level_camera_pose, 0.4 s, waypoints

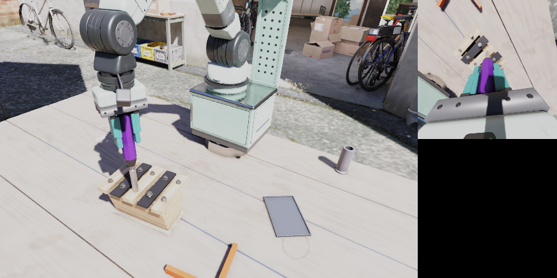R -174 319 501, 1 100 -1, -84 0 -55, 29. Camera 596, 1 53 85, 100 -2 0
R456580375501600499416500445029

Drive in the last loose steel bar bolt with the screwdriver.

R458576375500600499416500445018
